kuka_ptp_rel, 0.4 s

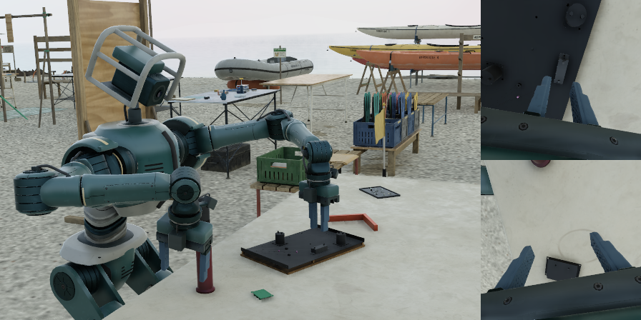R joints 111 72 -107 104 -69 94 -63, 388 -343 882, -18 18 -97, 98 9 -17, 82. L joints 102 29 -105 83 -79 83 118, 526 146 852, 1 1 -100, 91 -40 0, 29. Torso joints 268. Base. Camera 1066 -1399 1379, -44 87 -20, 90 45 -3

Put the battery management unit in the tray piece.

R: PTP_REL {A1 -2.54, A2 11.01, A3 2.23, A4 5.56, A5 -11.83, A6 -0.27, A7 -43.94}
